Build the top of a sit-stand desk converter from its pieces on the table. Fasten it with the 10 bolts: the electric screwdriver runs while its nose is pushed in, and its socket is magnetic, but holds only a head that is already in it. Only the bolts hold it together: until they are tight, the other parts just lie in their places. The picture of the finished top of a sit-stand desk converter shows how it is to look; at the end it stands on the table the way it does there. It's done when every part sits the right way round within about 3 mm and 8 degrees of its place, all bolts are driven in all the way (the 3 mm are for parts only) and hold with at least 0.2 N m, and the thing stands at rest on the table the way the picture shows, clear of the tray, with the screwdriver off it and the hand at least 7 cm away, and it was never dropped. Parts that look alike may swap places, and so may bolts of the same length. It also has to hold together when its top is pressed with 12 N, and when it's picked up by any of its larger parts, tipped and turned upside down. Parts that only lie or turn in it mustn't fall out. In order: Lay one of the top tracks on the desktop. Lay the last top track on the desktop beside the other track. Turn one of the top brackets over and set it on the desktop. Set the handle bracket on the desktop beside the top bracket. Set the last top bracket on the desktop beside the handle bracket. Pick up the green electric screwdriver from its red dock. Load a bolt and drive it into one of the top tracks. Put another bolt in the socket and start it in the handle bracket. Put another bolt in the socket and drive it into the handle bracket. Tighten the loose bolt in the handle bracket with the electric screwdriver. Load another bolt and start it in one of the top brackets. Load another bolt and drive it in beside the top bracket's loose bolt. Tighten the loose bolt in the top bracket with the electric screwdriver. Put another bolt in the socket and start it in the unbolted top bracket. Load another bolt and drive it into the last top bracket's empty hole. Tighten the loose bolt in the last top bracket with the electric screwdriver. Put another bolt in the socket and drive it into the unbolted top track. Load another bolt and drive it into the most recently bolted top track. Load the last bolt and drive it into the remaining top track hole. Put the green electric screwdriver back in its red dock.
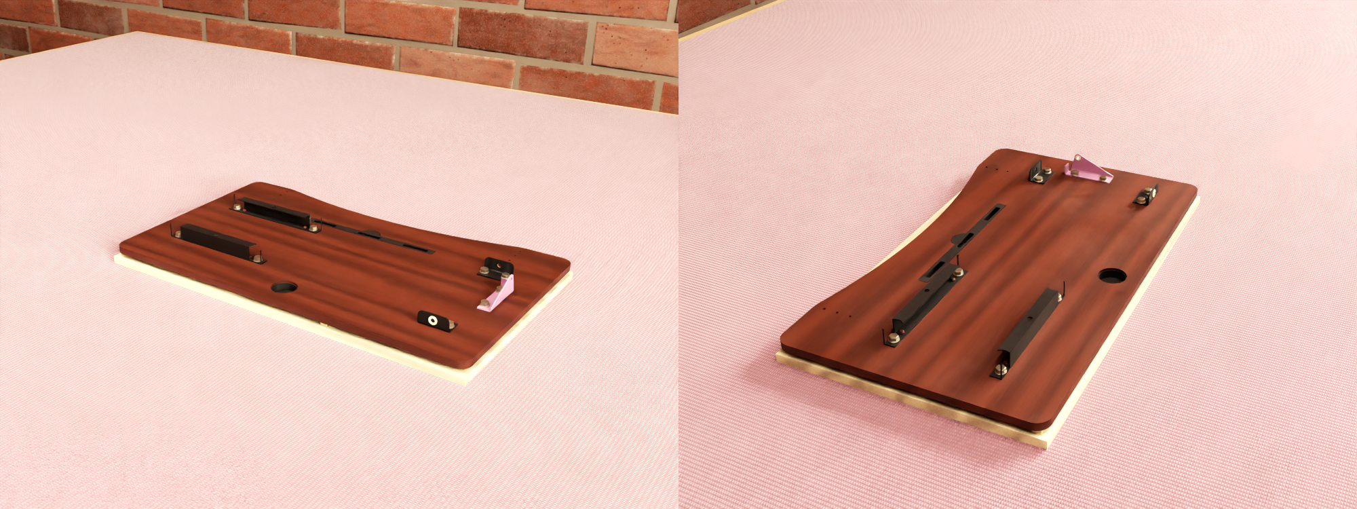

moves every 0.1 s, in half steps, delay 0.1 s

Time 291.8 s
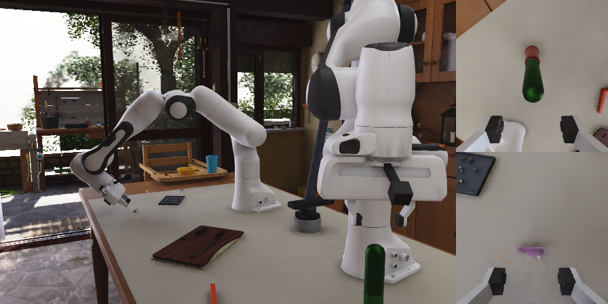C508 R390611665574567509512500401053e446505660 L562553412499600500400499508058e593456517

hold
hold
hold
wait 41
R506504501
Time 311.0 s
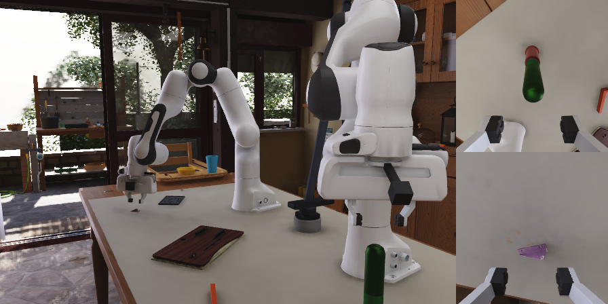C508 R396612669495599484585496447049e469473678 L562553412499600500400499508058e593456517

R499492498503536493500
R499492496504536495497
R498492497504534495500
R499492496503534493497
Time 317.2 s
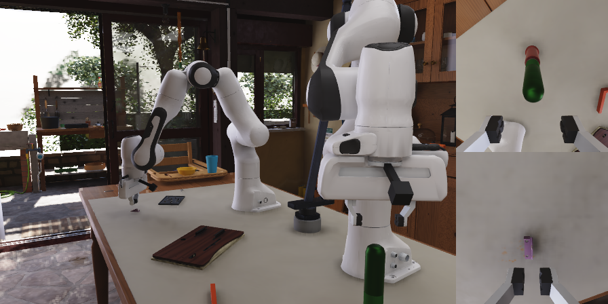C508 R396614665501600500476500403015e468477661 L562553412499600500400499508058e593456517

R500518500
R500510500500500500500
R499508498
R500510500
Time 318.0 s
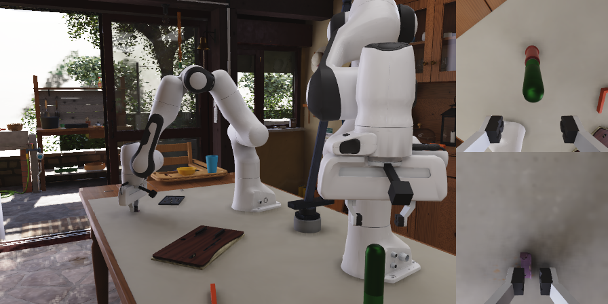C508 R396620665501600501477501403015e465480660 L562553412499600500400499508058e593456517

hold
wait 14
R500500500500500500497
hold
hold
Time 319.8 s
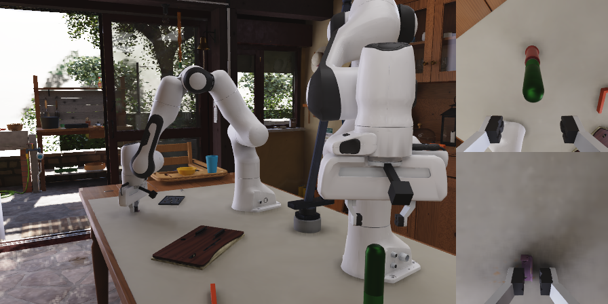C508 R396620665501600501477501403014e465480660 L562553412499600500400499508058e593456517

R500500500500500500497
hold
R500500500500500500497
hold
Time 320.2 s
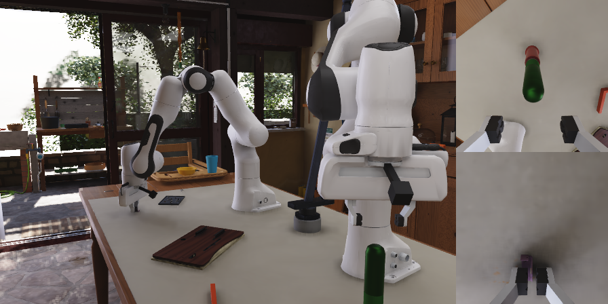C508 R396620665501600501477501403002e465480660 L562553412499600500400499508058e593456517

R500500500500500500497
hold
hold
hold
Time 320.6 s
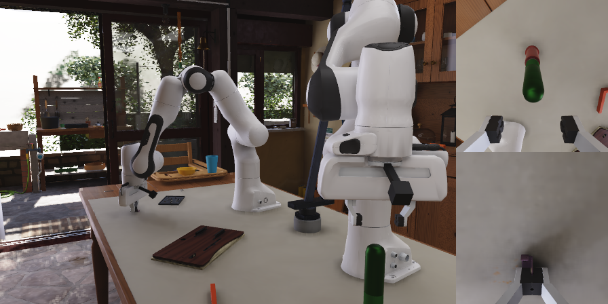C508 R396620665501600501477501403000e465480660 L562553412499600500400499508058e593456517

hold
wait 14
R501492497
R503470493
R507450478
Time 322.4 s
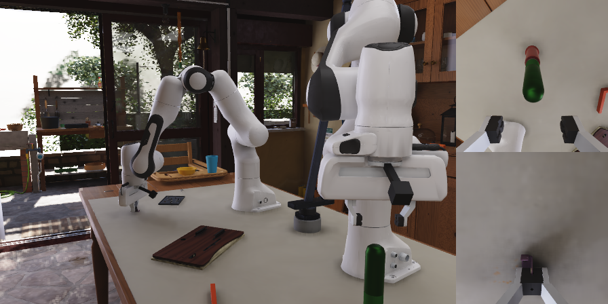C508 R396619665501600501477501403000e466478660 L562553412499600500400499508058e593456517

R524450449500502500500
R538462420500504500500
R544472406
R545478405500504500500
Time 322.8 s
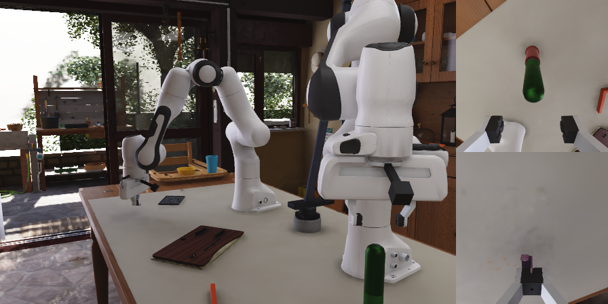C508 R402609652501600500474500403000e477471657 L562553412499600500400499508058e593456517

R548484406500504500500
R547488407500504500500
R545492405
R544494404500502500500
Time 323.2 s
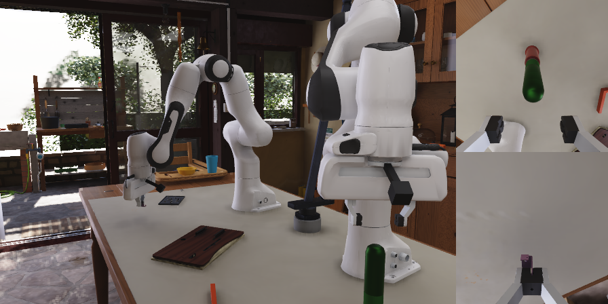C508 R412606632500600500471500404000e484469653 L562553412499600500400499508058e593456517

R546496403500504500500
R547498404
R547502404500502500500e523506463
R546502403500502500500
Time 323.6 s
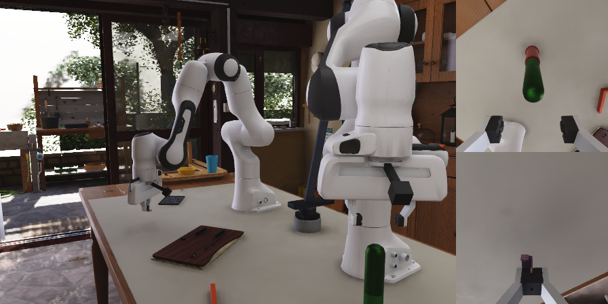C508 R422605612500600500469500405000e489469646 L562553412499600500400499508058e593456517

R544500404500504500500
R544498406498504501500
R547498404498502501500
R547498404500502500500
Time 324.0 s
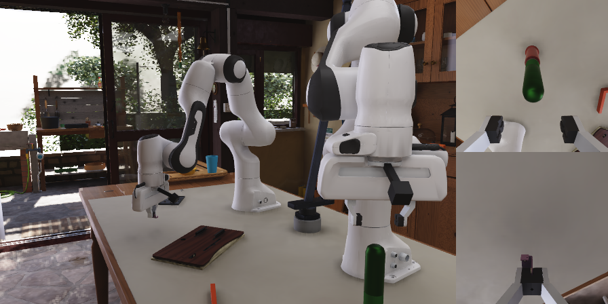C508 R432605591500600500466500406000e494471639 L562553412499600500400499508058e593456517

R545500405500504500500
R545500405
R548500406498502501500
R547500404498502501500
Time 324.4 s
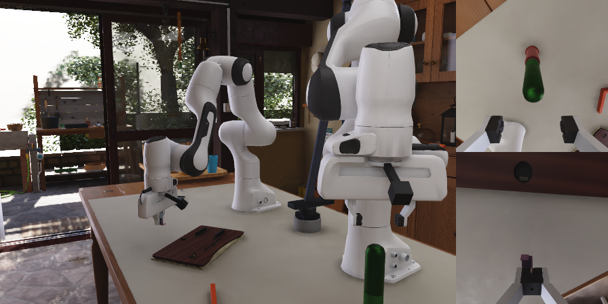C508 R442605570500600500463500407000e498475631 L562553412499600500400499508058e593456517

R547500404498504501500
R547500404
R544496404498504501500
R544498406
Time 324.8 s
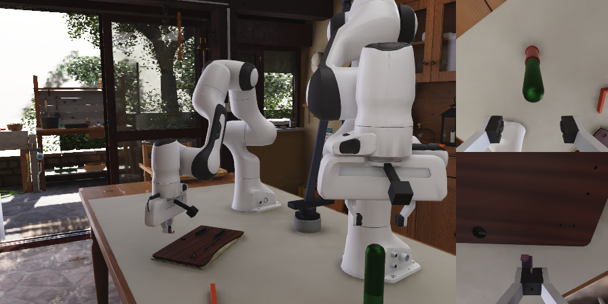C508 R452605550499600500461500408000e502481623 L562553412499600500400499508058e593456517

R543506409498504501500
R538520423
R522534454
R508540483
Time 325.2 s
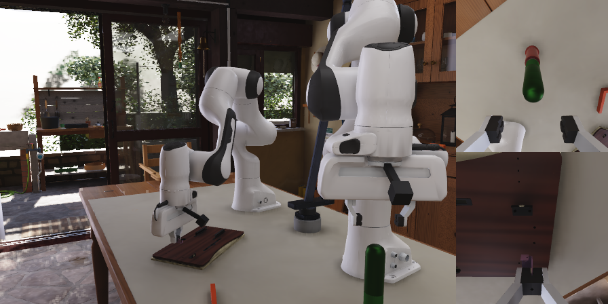C508 R461608532499600500458500409000e504489615 L562553412499600500400499508058e593456517

R501526497
hold
hold
hold
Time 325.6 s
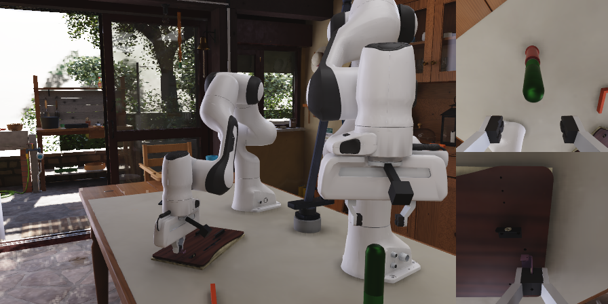C508 R461612531499600499459499409000e504490614 L562553412499600500400499507058e593456517

hold
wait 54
R500502500
R498508501502502499500
R498514501
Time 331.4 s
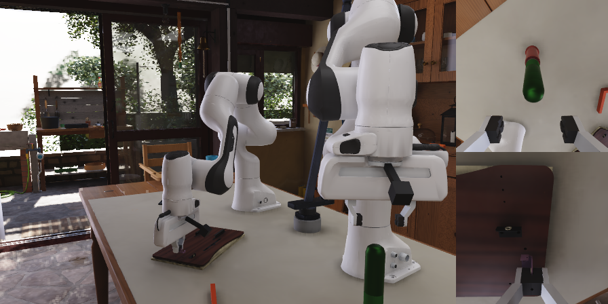C508 R461613531499600499458499409000e504491614 L562553412499600500400499507058e593456517

R498516501502500499500
R500514500
hold
hold
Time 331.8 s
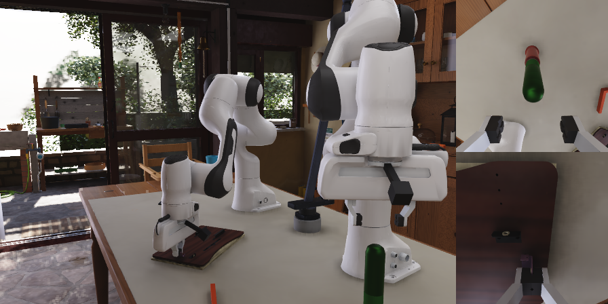C508 R461616531500600501458500409000e503493613 L562553412499600500400499508058e593456517

hold
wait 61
R500502500
R500504500
R500506500
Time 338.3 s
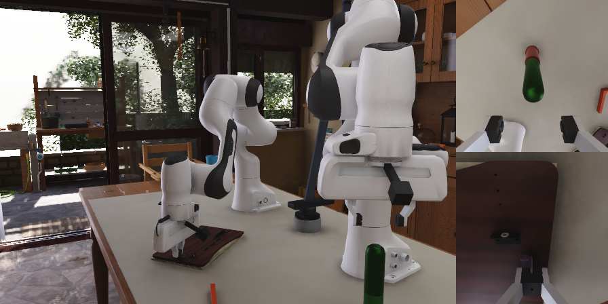C508 R461616531499600501458500409000e503493613 L562553412499600500400499508058e593456517

R500506500
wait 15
R500500500
R501498502
R503498501
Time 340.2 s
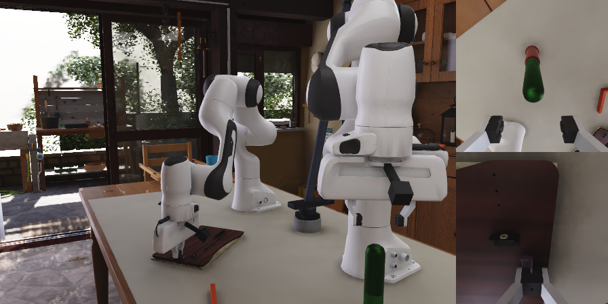C508 R461616531500600501458500409000e503493613 L562553412499600500400499508058e593456517

R503500501
R502504499
R500504500
hold
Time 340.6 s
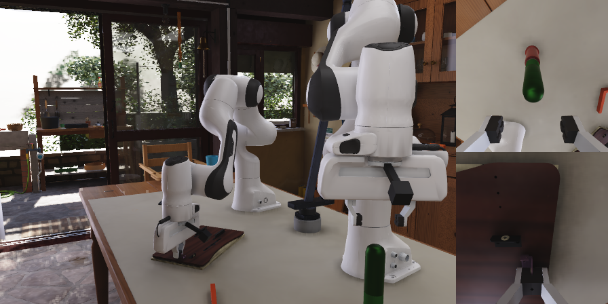C508 R461616531499600500458500409000e503493613 L562553412499600500400499508058e593456517

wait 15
R500502500500500500523
hold
hold
hold
hold
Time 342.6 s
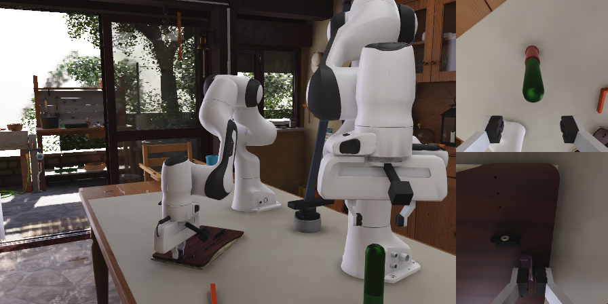C508 R461617531500600500458500409021e503493612 L562553412499600500400499508058e593456517

R500500500
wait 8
R500496500
R500482500
R500468500
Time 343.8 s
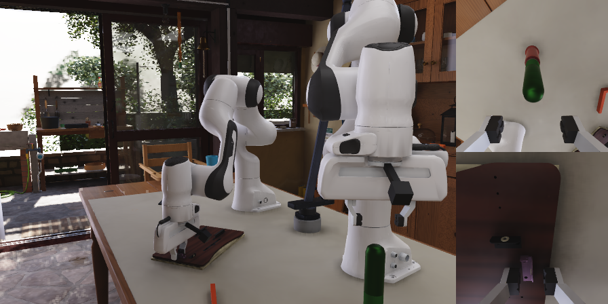C508 R461617531500600500458500409023e503493613 L562553412499600500400499508058e593456517

R499464498
R500470500
R500484500
R500494500
